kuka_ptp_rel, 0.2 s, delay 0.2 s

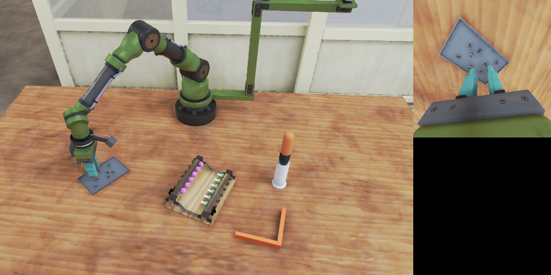R joints 34 41 -9 87 -10 62 19, 374 -312 48, 0 0 -100, 99 16 0, 26. Camera 1109 109 884, -74 -4 -68, -6 100 0

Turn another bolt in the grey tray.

PTP_REL {A1 0.62, A2 0.30, A3 1.42, A4 0.65, A5 -0.71, A6 -1.37, A7 -4.69}
